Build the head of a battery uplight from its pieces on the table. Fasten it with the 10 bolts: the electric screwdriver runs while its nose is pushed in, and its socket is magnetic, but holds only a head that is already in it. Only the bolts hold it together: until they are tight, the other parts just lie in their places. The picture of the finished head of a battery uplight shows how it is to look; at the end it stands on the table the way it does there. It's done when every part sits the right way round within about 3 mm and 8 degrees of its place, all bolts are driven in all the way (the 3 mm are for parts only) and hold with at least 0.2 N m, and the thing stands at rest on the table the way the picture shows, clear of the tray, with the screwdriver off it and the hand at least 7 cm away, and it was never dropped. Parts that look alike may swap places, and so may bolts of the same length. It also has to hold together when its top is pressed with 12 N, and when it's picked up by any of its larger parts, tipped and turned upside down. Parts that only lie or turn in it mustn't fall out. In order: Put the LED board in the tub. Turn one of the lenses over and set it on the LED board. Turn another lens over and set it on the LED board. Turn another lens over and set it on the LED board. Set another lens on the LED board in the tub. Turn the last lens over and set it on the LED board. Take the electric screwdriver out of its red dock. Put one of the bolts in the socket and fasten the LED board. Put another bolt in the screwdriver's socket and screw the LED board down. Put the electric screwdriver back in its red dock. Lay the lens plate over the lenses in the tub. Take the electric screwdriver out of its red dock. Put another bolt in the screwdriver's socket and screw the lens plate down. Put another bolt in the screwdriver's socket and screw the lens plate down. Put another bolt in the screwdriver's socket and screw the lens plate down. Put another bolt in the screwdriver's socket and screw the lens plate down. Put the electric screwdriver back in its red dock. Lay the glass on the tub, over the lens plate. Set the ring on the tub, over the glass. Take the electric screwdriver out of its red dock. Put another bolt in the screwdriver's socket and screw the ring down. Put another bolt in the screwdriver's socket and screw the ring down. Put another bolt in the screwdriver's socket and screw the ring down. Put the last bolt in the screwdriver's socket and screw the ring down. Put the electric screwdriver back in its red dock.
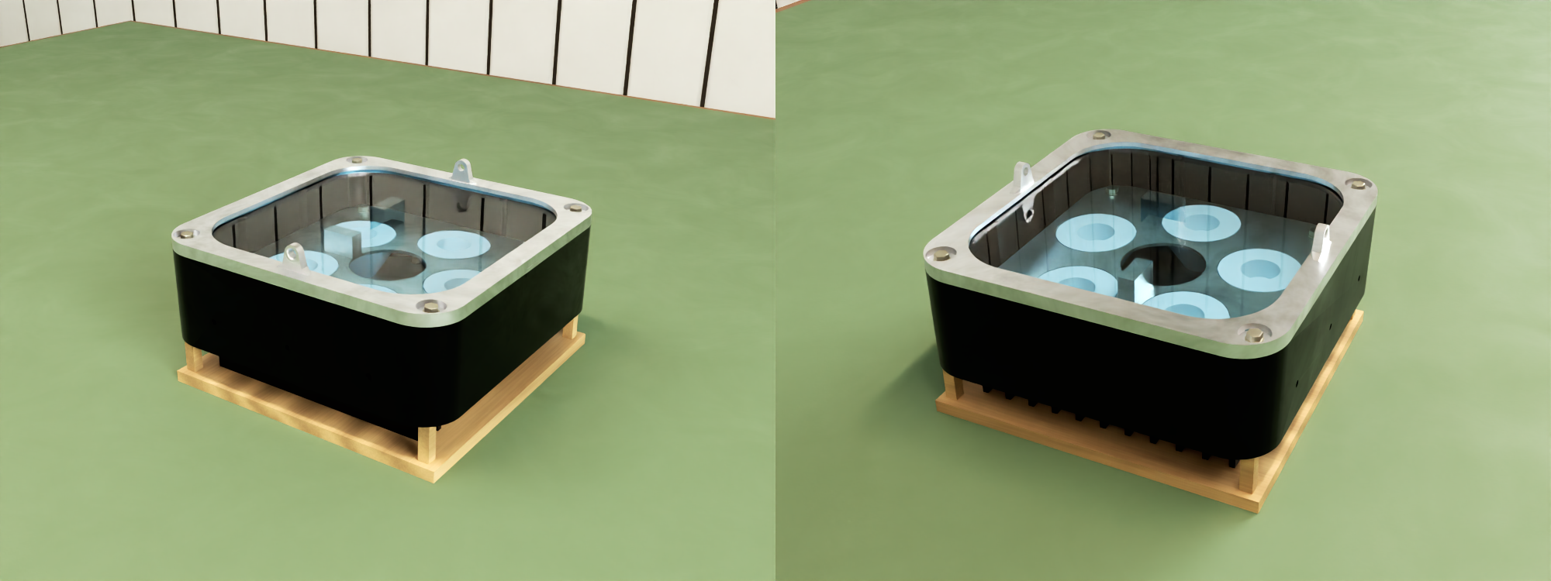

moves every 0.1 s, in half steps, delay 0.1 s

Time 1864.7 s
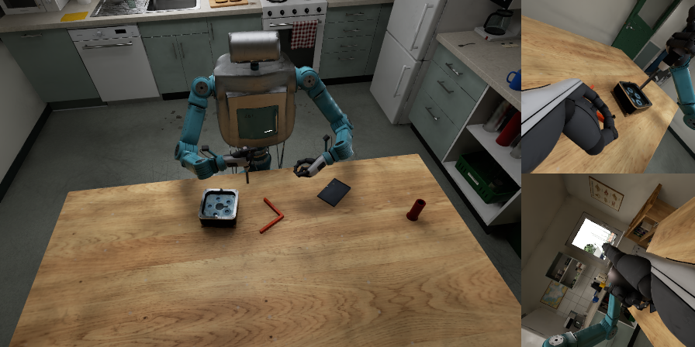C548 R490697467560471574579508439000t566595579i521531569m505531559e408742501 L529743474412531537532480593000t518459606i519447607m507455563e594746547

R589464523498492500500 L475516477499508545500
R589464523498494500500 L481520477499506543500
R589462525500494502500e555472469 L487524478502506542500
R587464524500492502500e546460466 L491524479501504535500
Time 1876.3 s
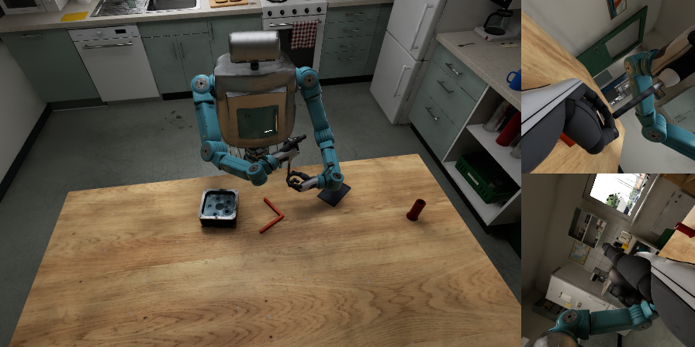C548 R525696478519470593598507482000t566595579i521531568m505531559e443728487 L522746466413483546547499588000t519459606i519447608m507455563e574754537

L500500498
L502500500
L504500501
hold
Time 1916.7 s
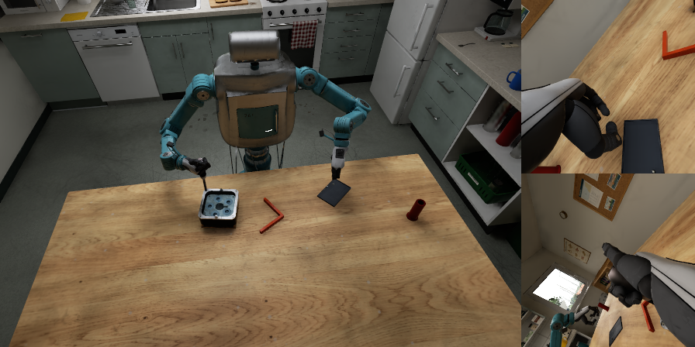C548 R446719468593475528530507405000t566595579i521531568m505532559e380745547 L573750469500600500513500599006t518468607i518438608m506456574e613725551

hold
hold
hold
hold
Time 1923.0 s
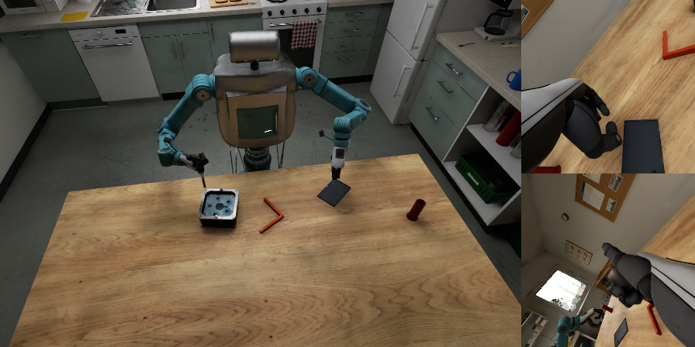C548 R445712468592473527530507405000t566595579i521531568m505532559e377743546 L573750468500600500513500599006t518468607i518438608m506456574e613725551

hold
hold
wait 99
R502494500 L501508504500504500500t500501500i500499500
R502484500 L505520514500510500500
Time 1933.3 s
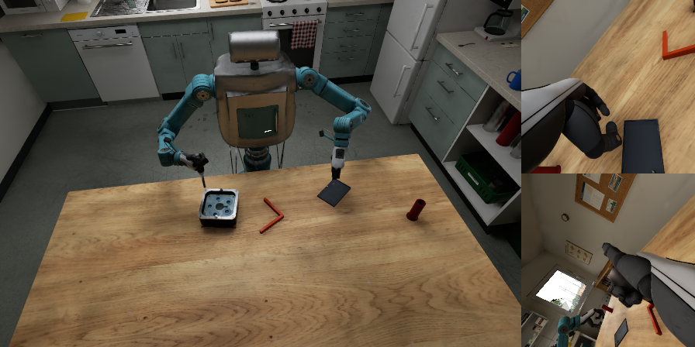C548 R445712468592473527530507405000t566595579i521531568m505532559e377743546 L573750469500600500513500599006t518468607i518438608m506456574e613725551

R509472498500496502500 L512538524502518500500t500502500i500498500
R523464498500488502500 L520558536502528500500t500502500
R547466495500480500500 L524572543500536500500t500503500i499498500
R568476493500470500500 L525578548500540500500e514474557
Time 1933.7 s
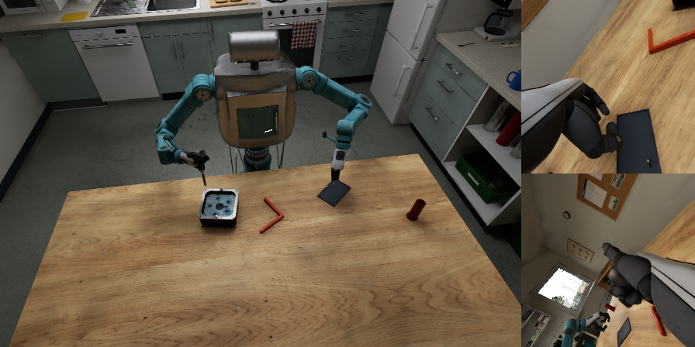C548 R447707468591473531534507406000t566595579i521531568m505532559e376741542 L575758473500600501526499596009t518470606i518436608m506456574e616722559

R579484489500462500500 L522576543502536500500
R586488487500460500500 L517570531502526500500
R585490489500462500500 L512554519500516498500
R585490491500464500500 L505534512500508498500
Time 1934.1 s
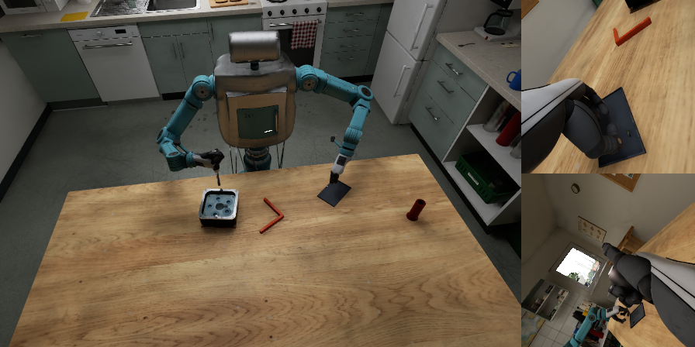C548 R463703466580472554558507418000t566595579i521531568m505532559e383741522 L580774482500600501550499587011t518472606i517435608m506456574e618719568

R572492492498470500500 L501516504
R551496494498478501500
R528498497500488502500
hold
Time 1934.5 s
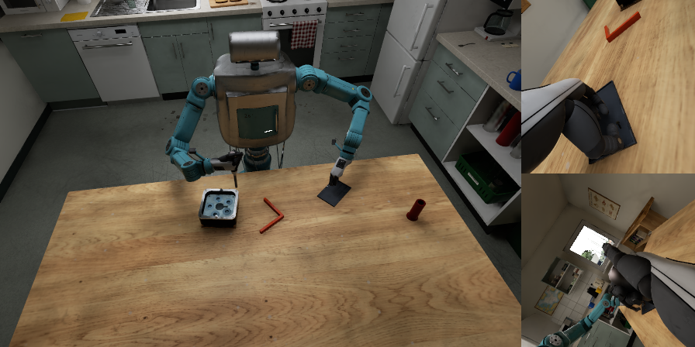C548 R477702465565472571575506434000t566595579i521531568m505532559e396741507 L581779484501600501553498585011t518472606i517435608m506456574e617720569

L500500500
hold
R500500500
hold
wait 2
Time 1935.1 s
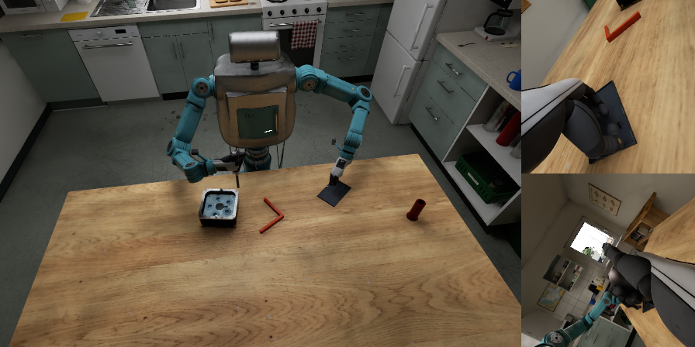C548 R478702465564472572576507435000t566595579i521531568m505532559e398741505 L581779484501600501553498585011t518472606i517435608m506456574e617720569

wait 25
L500502500
L502508500
L504514501500500502500
L503520503
L503522503
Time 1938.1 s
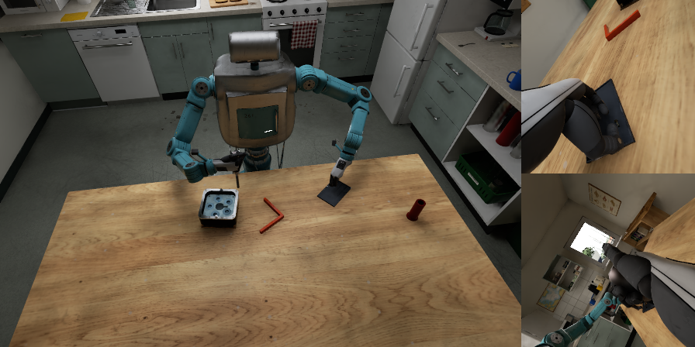C548 R478702465564472572576507435000t566595579i521531568m505532559e398741506 L581781484501600501553499585011t518472606i517435608m506456574e617720569

L502520500500502500500
L500514500
L500508500
L500504500
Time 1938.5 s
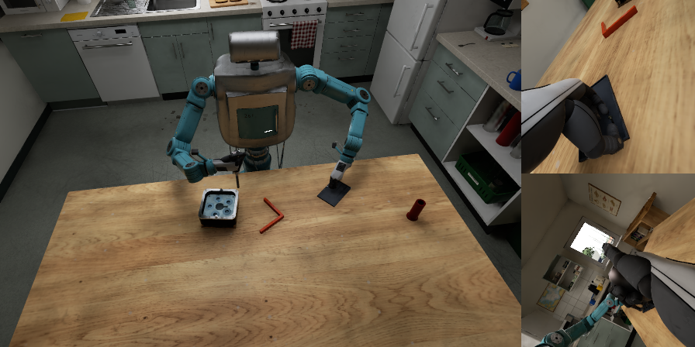C548 R478702465564472572576507435000t566595579i521531568m505532559e398741506 L582785484500600501554499584011t518472606i517435608m506456574e616722570

L500502500
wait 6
L500502500
hold
L500502500t500499500i500501500
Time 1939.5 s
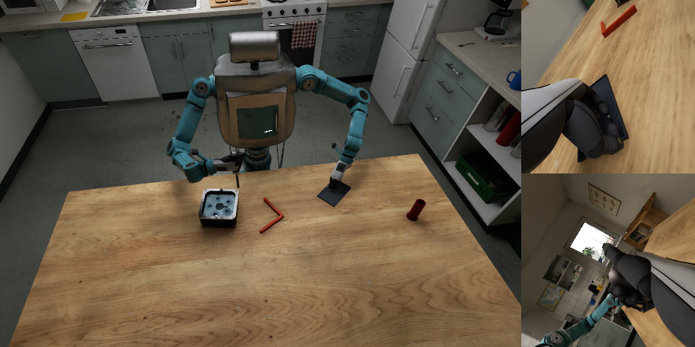C548 R478702465564472572576506435000t566595579i521531568m505532559e398741506 L582786484500600501554499584011t518472606i517435608m506456574e616723570

Lt500498499i500502499m500500498
L500504500m500500497
Lt500498499i500502499m500500497
Lm500500497
Lm500500497
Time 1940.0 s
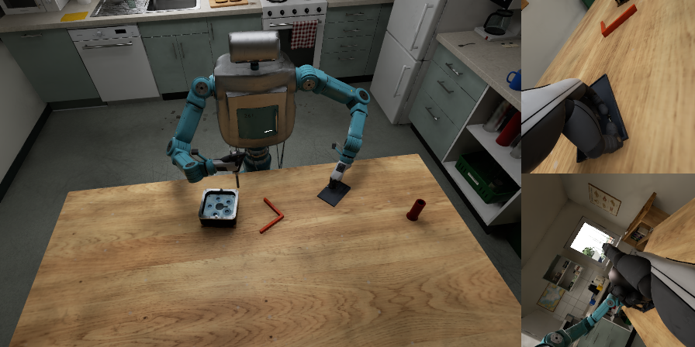C548 R478702465564472572576506435000t566595579i521531568m505532559e398741506 L582786484500600501554499584008t518469605i518437607m506456570e616723569

Lt500499500
L500504502i500501500
hold
L500504502500500500500
Lt500499500i500501501
hold
L501502502
Li500501500
Lt500499500
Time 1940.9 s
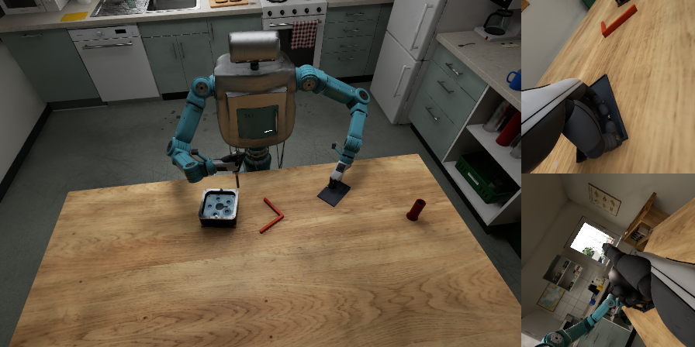C548 R478702465564472572576506435000t566595579i521531568m505532559e398741506 L581786484500600501554499584006t518468605i518438607m506456569e616723570

hold
L500502500
Li500501501
hold
Le508484494
Lt500499500i500501500
Li500501500
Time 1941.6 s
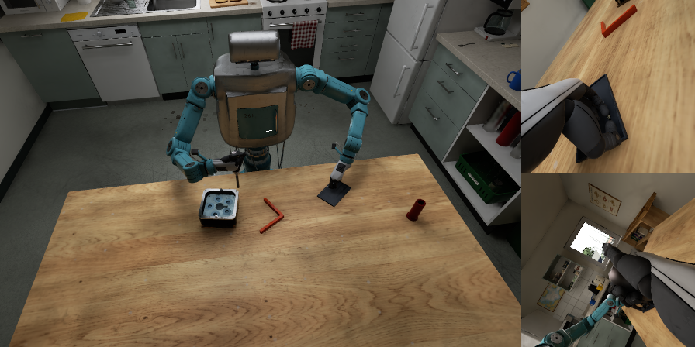C548 R478702465564472572576506435000t566595579i521531568m505532559e398741506 L581786484500600501554499584004t518467605i518440607m506456569e616722569

hold
L500500500
hold
Lt500499500
Li500501500
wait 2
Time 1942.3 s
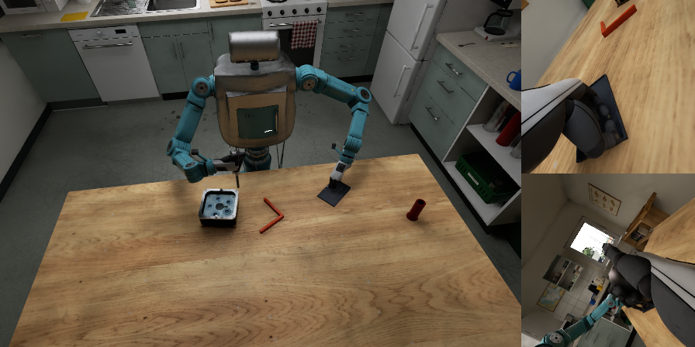C548 R478702465564472572576506435000t566595579i521531568m505532559e398741506 L581786484500600501554499584002t518465606i518441607m506456569e617721569

hold
hold
hold
L502500499
L503498495
